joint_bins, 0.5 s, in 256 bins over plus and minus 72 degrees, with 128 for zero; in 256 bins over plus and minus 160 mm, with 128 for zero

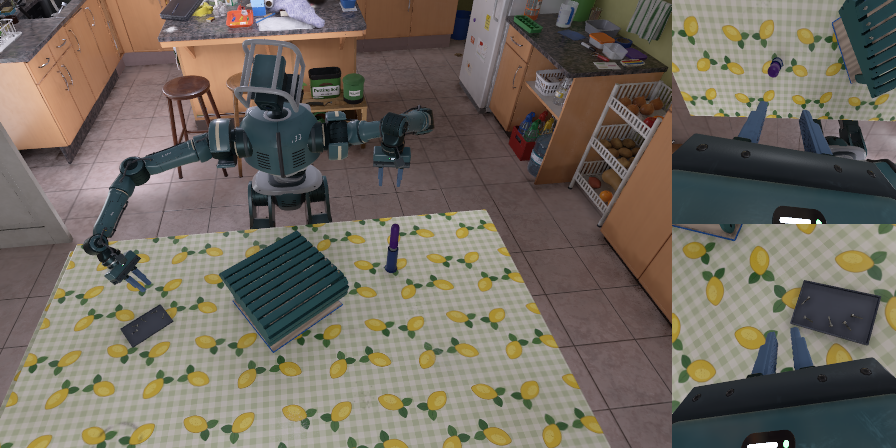R joints 72 75 -89 61 -47 72 -93, 467 -499 87, 24 55 -80, 91 -40 -1, 20. L joints 136 64 -103 97 -66 115 26, 388 352 404, 0 0 -100, -18 -98 0, 46. Torso joints 355. Base. Camera 1468 93 1283, -72 6 -70, 9 100 -2

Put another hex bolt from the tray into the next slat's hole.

125 122 117 98 148 126 117 46 128 128 128 127 128 129 128 106 126 128 128 128
